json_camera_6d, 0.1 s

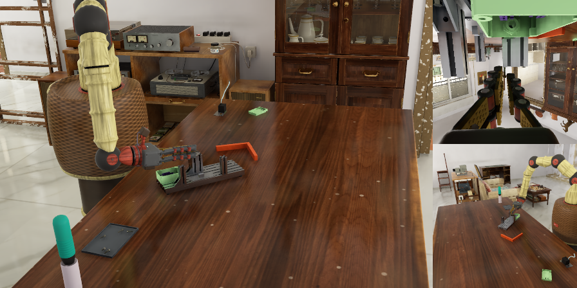R -89 23 1738, 88 -8 47, -47 -31 83, 6. Base. Camera 809, -4 -92 -39
{"arm": {"position": [-0.089, 0.023, 1.738], "rotation": [-0.082, 0.948, 0.308, -0.466, -0.310, 0.829], "gripper": 0.006}, "base": [0.000, 0.000, 0.000]}

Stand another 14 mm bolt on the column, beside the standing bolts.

{"arm": {"position": [-0.089, 0.024, 1.739], "rotation": [-0.081, 0.948, 0.308, -0.466, -0.309, 0.829], "gripper": 0.003}, "base": [0.000, 0.000, 0.000]}
